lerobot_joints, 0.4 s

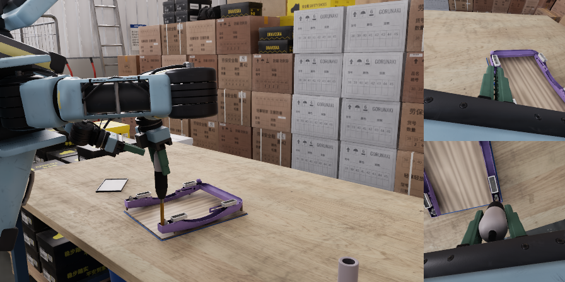R joints 117 55 -99 134 77 -84 89, 396 -219 204, 21 -2 -98, -16 -99 -1, 35. L joints 115 38 -126 123 -10 -53 -70, 527 77 177, 80 -46 -39, -50 -86 0, 4. Torso joints 446. Base. Camera -234 -1089 514, 67 71 -22, 72 -69 -2
{"right_j1.pos": 117.2, "right_j2.pos": 55.1, "right_j3.pos": -99.1, "right_j4.pos": 134.3, "right_j5.pos": 76.8, "right_j6.pos": -84.0, "right_j7.pos": 89.1, "right_grip.pos": 32, "left_j1.pos": 114.6, "left_j2.pos": 37.5, "left_j3.pos": -125.7, "left_j4.pos": 122.9, "left_j5.pos": -10.5, "left_j6.pos": -53.3, "left_j7.pos": -69.8, "left_grip.pos": 4, "t1.pos": 446.1, "forward.pos": 0.0, "left.pos": 0.0, "turn_left.pos": 0.0}

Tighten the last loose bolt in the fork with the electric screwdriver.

{"right_j1.pos": 121.1, "right_j2.pos": 54.9, "right_j3.pos": -98.4, "right_j4.pos": 133.0, "right_j5.pos": 81.1, "right_j6.pos": -85.0, "right_j7.pos": 87.5, "right_grip.pos": 0, "left_j1.pos": 115.0, "left_j2.pos": 37.6, "left_j3.pos": -125.7, "left_j4.pos": 123.2, "left_j5.pos": -10.2, "left_j6.pos": -53.4, "left_j7.pos": -70.0, "left_grip.pos": 6, "t1.pos": 444.4, "forward.pos": -0.1, "left.pos": 0.0, "turn_left.pos": 0.0}
